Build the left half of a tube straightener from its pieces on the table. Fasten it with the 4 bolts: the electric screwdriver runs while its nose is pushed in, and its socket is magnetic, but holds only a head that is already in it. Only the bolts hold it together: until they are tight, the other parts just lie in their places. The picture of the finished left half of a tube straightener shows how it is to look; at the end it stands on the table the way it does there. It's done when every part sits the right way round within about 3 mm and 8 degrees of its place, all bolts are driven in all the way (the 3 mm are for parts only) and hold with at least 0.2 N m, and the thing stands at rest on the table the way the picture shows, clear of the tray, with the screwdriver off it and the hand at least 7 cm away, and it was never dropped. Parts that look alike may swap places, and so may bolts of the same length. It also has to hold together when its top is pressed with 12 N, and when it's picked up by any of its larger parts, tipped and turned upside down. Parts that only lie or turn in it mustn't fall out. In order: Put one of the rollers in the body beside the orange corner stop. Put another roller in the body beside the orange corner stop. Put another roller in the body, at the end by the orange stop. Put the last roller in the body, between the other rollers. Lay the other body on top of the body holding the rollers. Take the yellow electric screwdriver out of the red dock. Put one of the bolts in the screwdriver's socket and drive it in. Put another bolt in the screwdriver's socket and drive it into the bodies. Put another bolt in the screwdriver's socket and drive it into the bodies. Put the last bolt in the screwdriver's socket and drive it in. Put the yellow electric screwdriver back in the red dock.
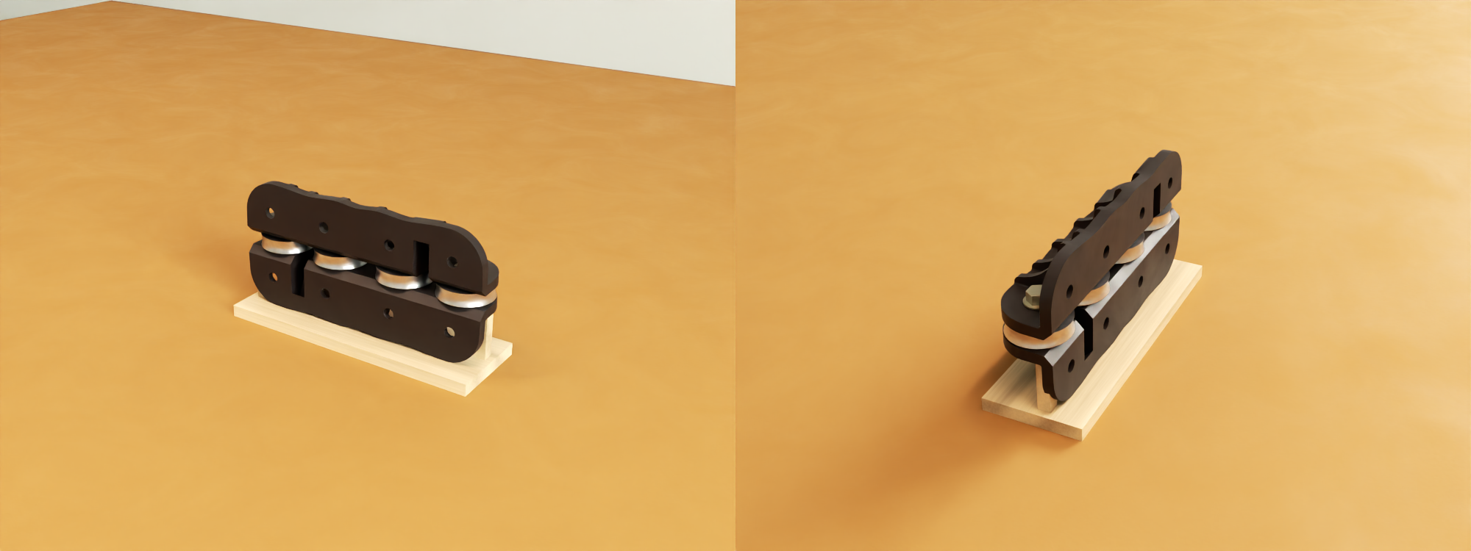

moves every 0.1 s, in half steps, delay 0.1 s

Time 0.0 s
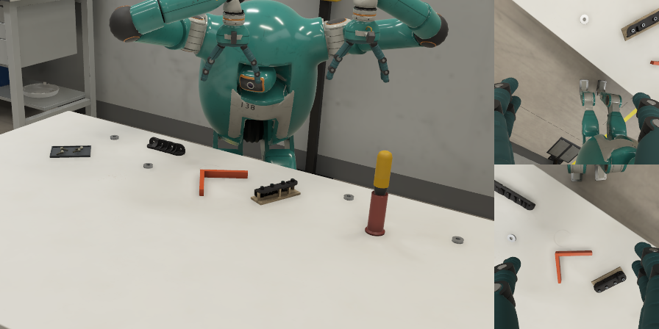C522 R494626717500600500600500507126t500425646i512574647m488574647e424592711 L578615697500600500400500492126t500575645i512426647m488426647e632591735

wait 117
B501502498
B502506492
B503511486
B505516479
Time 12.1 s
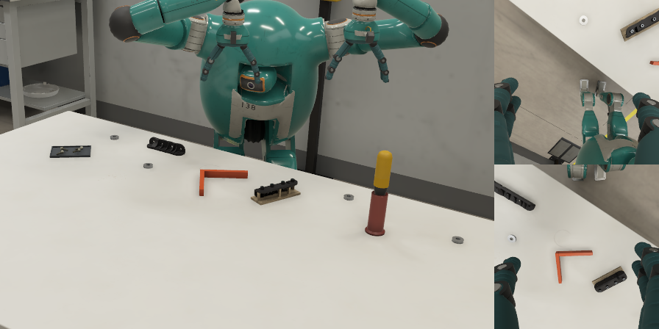C522 R494626717500600500600500505126t500425646i512574647m488574647e424592713 L578615695500600500400500495126t500575645i512426647m488426647e633591732

B507521474
B509525468
B510528464
B511531460
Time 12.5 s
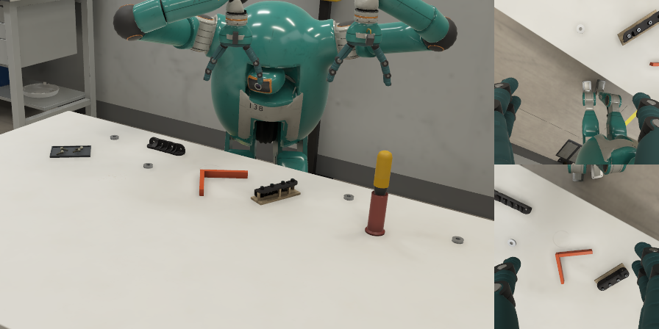C522 R497626717500600500600500496126t500425646i512574647m488574647e426592719 L578615687500600500400500504126t500575645i512426647m488426647e636591719

B512534456
B512535454
B513536453
B513537452
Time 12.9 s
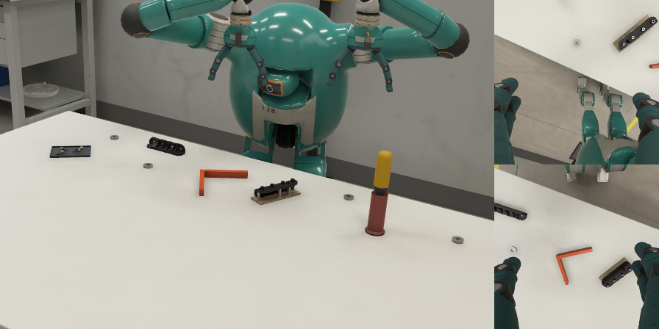C522 R500626715500600500598500481126t500425646i512574647m488574647e430592727 L576615674500600500402500519126t500575645i512426647m488426647e638591699

B513537452
B513535454
B512534456
B511531459
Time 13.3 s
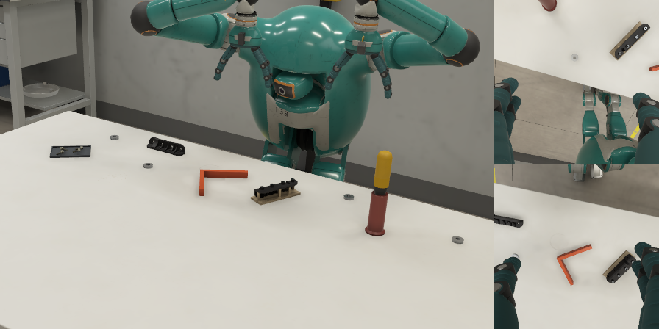C522 R503626714500600500595500469126t500425646i512574647m488574647e436592735 L573615663500600500405500531126t500575645i512426647m488426647e638591678

B510528464
B508525468
B507521473
B505516479
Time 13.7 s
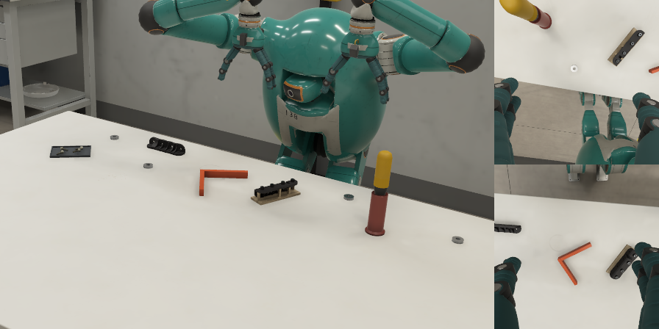C522 R505626713500600500592500460126t500425646i512574647m488574647e440592740 L569615655500600500408500540126t500575645i512426647m488426647e635591663

B504511485
B502507491
hold
hold
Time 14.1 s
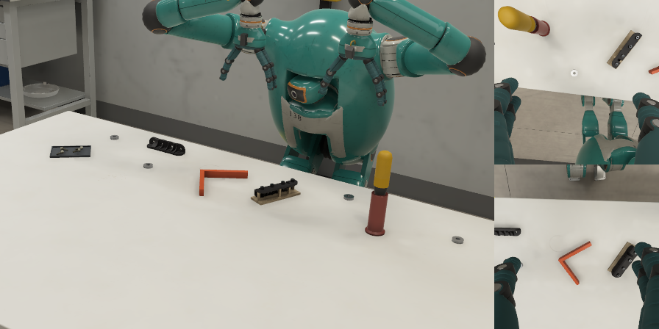C522 R506626712500600500590500457126t500425646i512574647m488574647e442592742 L568615653500600500410500543126t500575645i512426647m488426647e634591659

hold
hold
hold
hold
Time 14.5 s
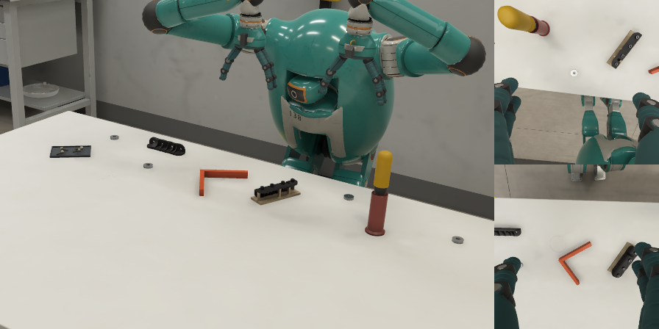C522 R506626712500600500590500457126t500425646i512574647m488574647e441592742 L568615653500600500410500543126t500575645i512426647m488426647e634591659

hold
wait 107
R500496500 L500496500
R500488500e502484504 L500488500t500499500i500501500m500501500
R497480500 L502492504500504500500t500491500i500509500m500509500
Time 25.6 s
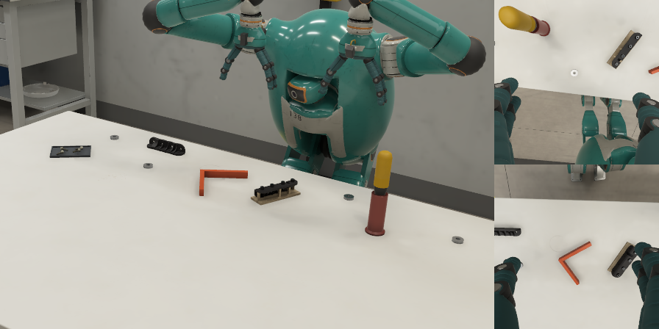C522 R506625712500600500590500457126t500425646i512574647m488574647e442590742 L568614653500600500410500543126t500575645i512426647m488426647e634590659

R493480499e497474516 L504504508500506500500t500488500i500512500m500512500e511492506
R480498496e490484525 L505534509500510500500t500489500i500511500m500511500e524496509
R465514492e483490537 L507556513500516500500t500492500i500511500m500511500e533494514
R452538489e474498548 L506580518500520500500t500493500i500511500m500511500
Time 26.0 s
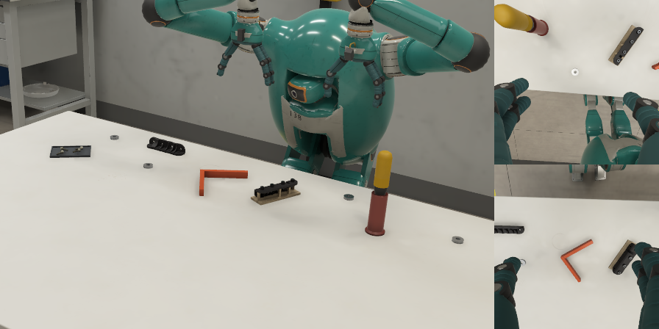C522 R501624711500600500590500457126t500425646i512574647m488574647e440587748 L569620655500600500413500550104t500562646i512440647m488440647e639588661

R444566490 L508598522500522500500t500494500i500511500m500511500
R440574488 L509604520499522502500t500494500i500511500m500511500
R439582487 L509612518502522501500t500494499i500511496m500511496
R439576484 L510604516502522501500t500493499i500511492m500511492
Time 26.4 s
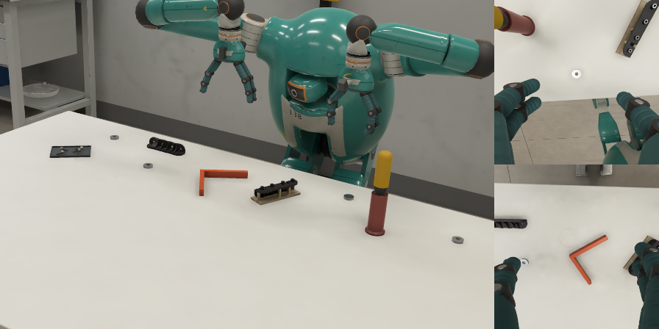C522 R489639709500600500590500457126t500425646i512574647m488574647e433594757 L571642659500600500423500563082t500554646i512454646m488454646e645595662

R440578485e481530536 L513600516500520500500t500492500i500513486m500513486
R444574486 L512602517500520500500t500491497i500512487m500512487
R452562487 L512606520500522500500t500491494i500510492m500510492
R463544491 L511604519500520500500t500491490i500503496m500503496
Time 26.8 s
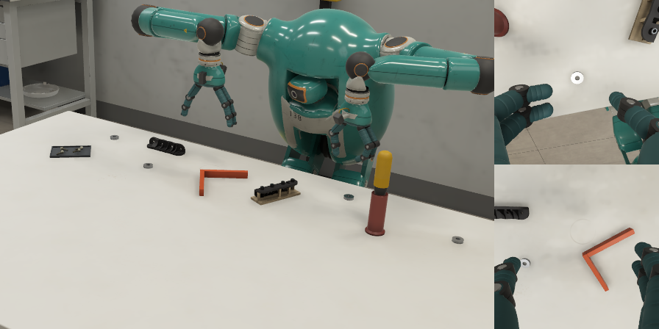C522 R476656705500600500590500457126t500425646i512574647m488574647e430600764 L574668664500600500435500576054t500542641i512471631m488471631e648605662

R475530496 L510600516500518500500t500487487i500503499m500503499
R488516498 L507582511499514502500t500489490
R496506499 L503564505499508502500t500493496i500501500m500501500
L500544503500504500500t500500504i500505499m500505499
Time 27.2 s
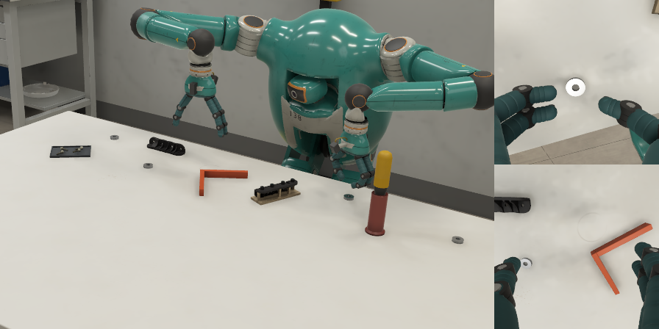C522 R473659705500600500590500457126t500425646i512574647m488574647e429602765 L575683666500600500442500581040t500530630i512472630m488472630e649614662

R500500500 L500524500t500493501i500511496m500511496
L503510500t500484495i500515494m500515494
Lt500484491
Lt500505498i500491503m500491503
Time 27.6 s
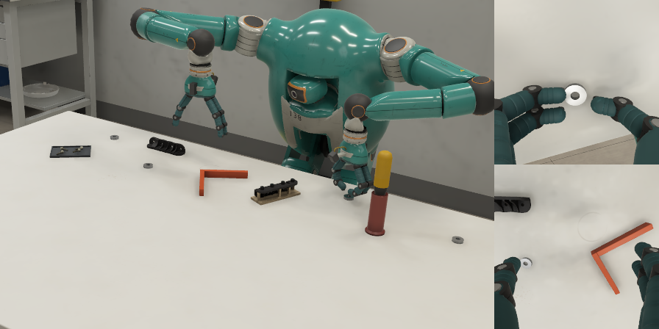C522 R473659705500600500590500457126t500425646i512574647m488574647e429602765 L575686666500600500443500582014t500517628i512486625m488486625e649616662

L500500500
hold
hold
Lt500501500
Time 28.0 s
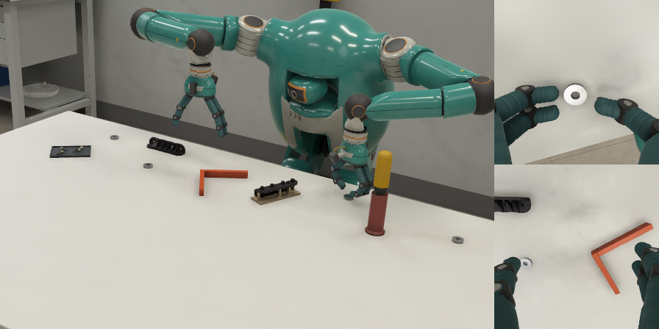C522 R473659705500600500590500457126t500425646i512574647m488574647e429602765 L575687666500600500443500582038t500528629i512473630m488473630e649616662

hold
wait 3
L501504498
L501506498
L501508498
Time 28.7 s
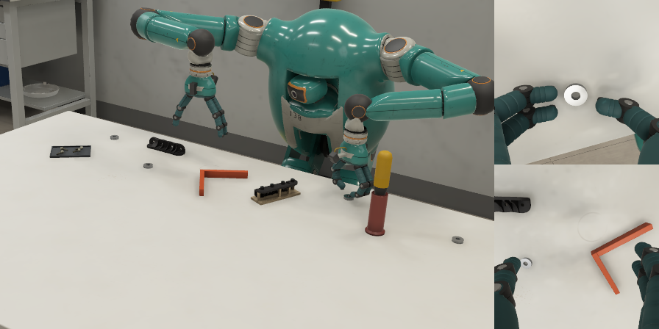C522 R473659705500600500590500457126t500425646i512574647m488574647e429602765 L575687666500600500443500582038t500528629i512473630m488473630e649616662

L502508501
L502510501
L500512500
L500512500
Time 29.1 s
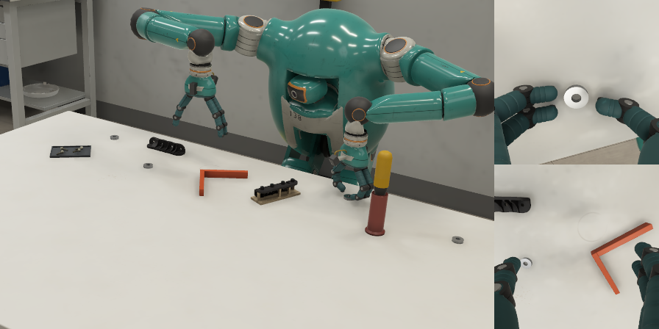C522 R473659705500600500590500457126t500425646i512574647m488574647e429602765 L576689666500600500443500582038t500528629i512473630m488473630e649617662

L500510500
L501508498
L501508498
L501506498
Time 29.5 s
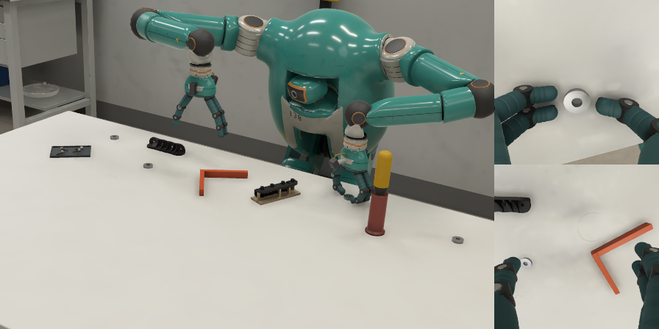C522 R473659705500600500590500457126t500425646i512574647m488574647e429602765 L576691665500600500443500582038t500528629i512473630m488473630e649618662

L500500500i500500501m500500501
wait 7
Lt500493500i500507500m500507500
L500500500502500501500t500488500i500512500m500512500
L500498500t500489500i500512500m500512500
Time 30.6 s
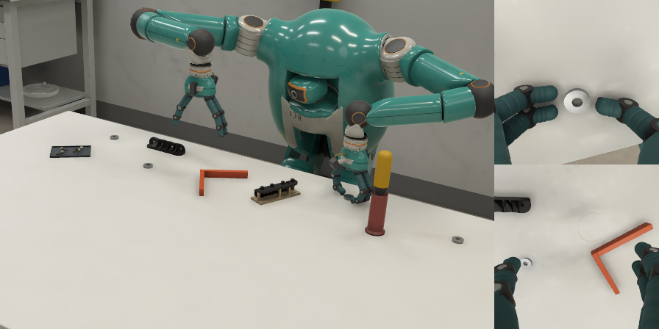C522 R473659705500600500590500457126t500425646i512574647m488574647e429602765 L576691666500600500443500582032t500525629i512476631m488476631e649618662

Lt500492500i500505500m500505500
Lt500505500i500501500m500502500
Lt500504498i500503498m500501498
Lt500501497i500504497m500503498
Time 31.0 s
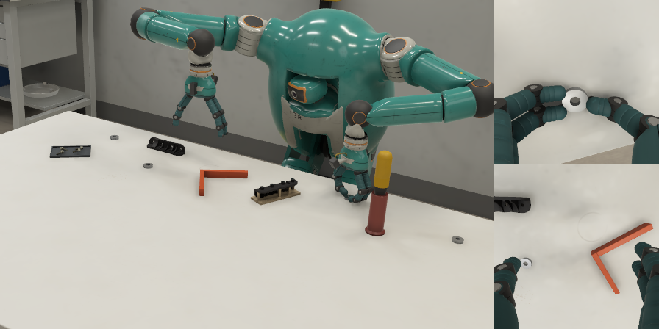C522 R473659705500600500590500457126t500425646i512574647m488574647e429602765 L576690666500600500443500582021t500520630i512481632m488483631e649618662

Lt500497498i500506498m500505498
hold
hold
hold
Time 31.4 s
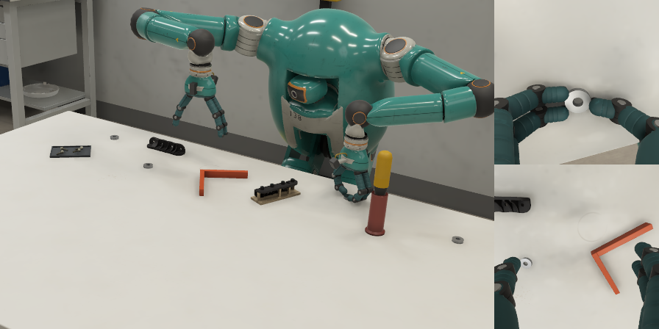C522 R473659705500600500590500457126t500425646i512574647m488574647e429602765 L576690665500600500442500582019t500521628i512484630m488485630e649617662

Lt500497500
hold
hold
L500496500
L500488500
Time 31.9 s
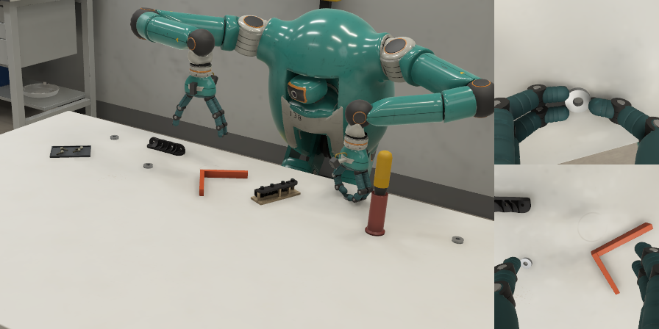C522 R473659705500600500590500457126t500425646i512574647m488574647e429602765 L576690666500600500443499582019t500521629i512485631m488485630e649617662

L494474501496500499500
L485458503493500497500t500495498i500504498m500504499
L468446508489500491500
L450442511484500487500
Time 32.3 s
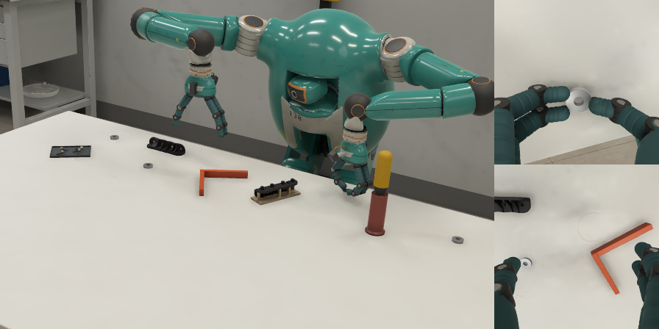C522 R474659705500600500590500457126t500425646i512574647m488574647e429602765 L574683666501600497442504582018t500521629i512485630m488486630e645615660

L429450515477500484500
L411462518472500480500e347490466
L401480520472500480500e330468481
L401496518472500480500e331448499
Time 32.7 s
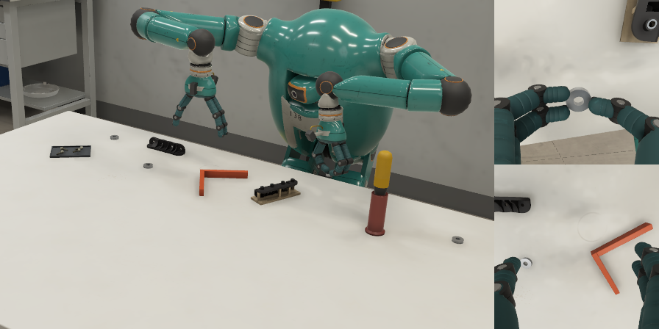C522 R474659705500600500590500457126t500425646i512574647m488574647e429602765 L558674669514597480444524579018t500521630i512485630m488486631e615612654

L413506515475500483500e351446516
L429510512480500486500i500504499e376454526
L449510505486500491500e416470525
L472512503491500495500
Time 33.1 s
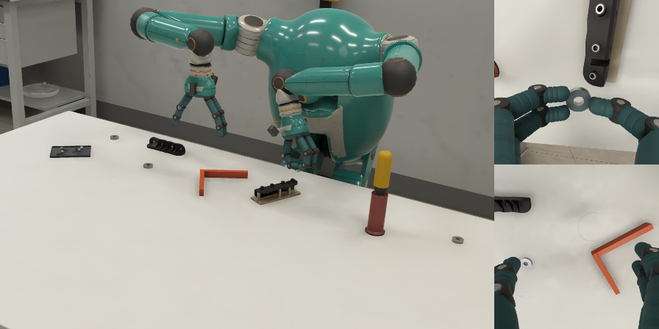C522 R473659705500600500590500457126t500425646i512574647m488574647e429602765 L540675671525590464448544573018t500521630i512485631m488486631e588603658

L487510500
L497512500
hold
L500504500
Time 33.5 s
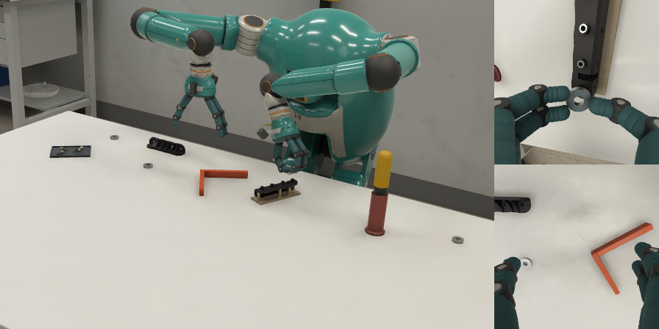C522 R474659705500600500590500457126t500425646i512574647m488574647e429602765 L538677671527588462449547572018t500521630i512485631m488486631e585603659

hold
L500502500
hold
hold
hold
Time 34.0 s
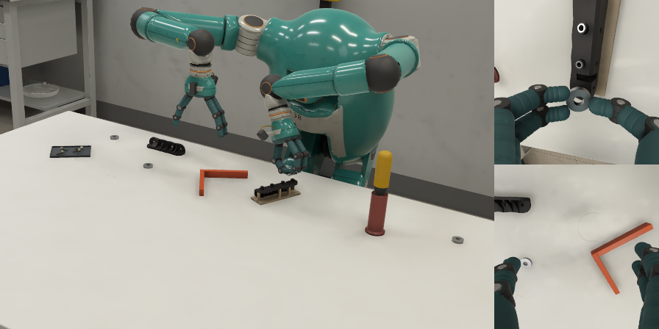C522 R473659705500600500590500457126t500425646i512574647m488574647e429602765 L538677671526589462449546572018t500521630i512485631m488486631e585604659

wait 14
L498502499
L498504499502500501500
L500504497503500503500
L499504494503500505500
L499506494
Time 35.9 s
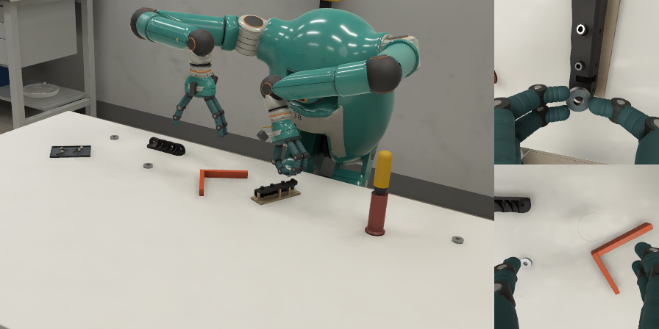C522 R473659705500600500590500457126t500425646i512574647m488574647e429602765 L538678671524590463448544573018t500521630i512485631m488486631e587604659

L501506496502500501500
L501504498
L500504500i500504498
L500504500502500501500t500498499i500502499m500502499
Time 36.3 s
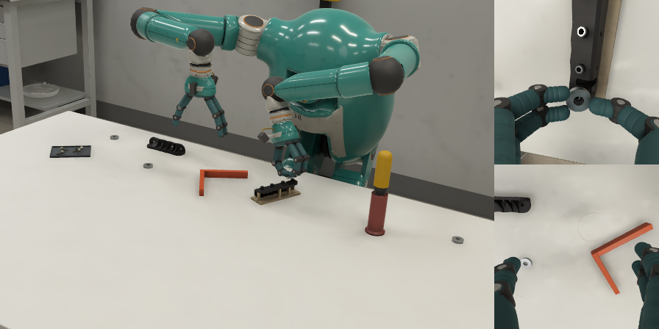C522 R473659705500600500590500457126t500425646i512574647m488574647e429602765 L538679670524590464448543573018t500521630i512485631m488486631e587605658

L501504498t500500499i500501500m500501500
L503502497503500503500t500499500
L503502497503500503500t500499500
L503500497506500505500t500499500
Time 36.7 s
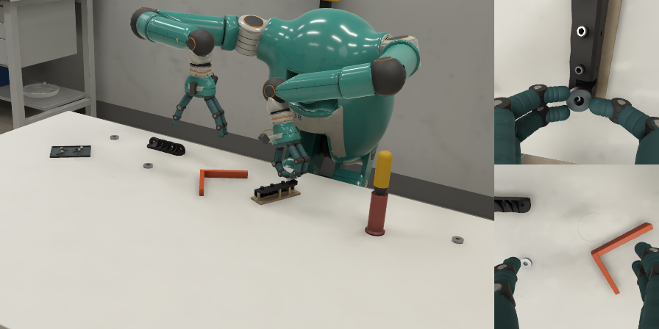C522 R473659705500600500590500457126t500425646i512574647m488574647e429602765 L538680670523591465447541574018t500521630i512485631m488486631e589605658

L503500497512500507500
L504500495517500511500
L502502494520500514500
L501502496519500515500
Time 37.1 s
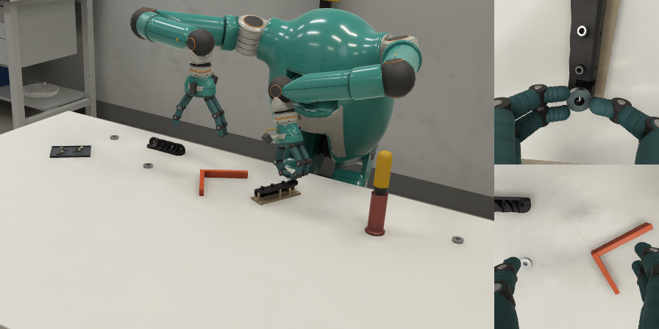C522 R473659705500600500590500457126t500425646i512574647m488574647e429602765 L538680669515596476444529578018t500521630i512485631m488486631e596606656

L501502496519500515500
L501502498521500515500
L501502496523500516500t500498500
L501502496521500515500
